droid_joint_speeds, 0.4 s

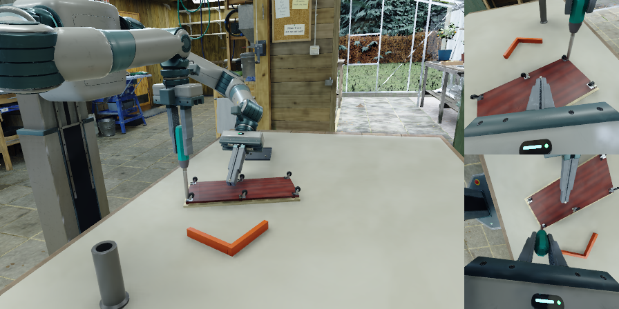R joints 78 42 -84 125 -98 93 8, 482 -175 919, 0 0 -100, 96 -28 0, 28. L joints 58 28 -84 92 -85 38 -44, 577 -80 800, 0 -79 -61, -100 0 0, 2. Torso joints 716. Base. Camera 882 -897 1156, -33 89 -30, 94 33 -5

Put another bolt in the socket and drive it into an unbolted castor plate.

[0.00, 0.00, 0.00, 0.00, 0.00, 0.00, 0.00, 1.00, -0.03, -0.01, 0.00, -0.02, 0.00, -0.01, -0.04, 1.00, 0.000, 0.000, 0.000, 0.000]
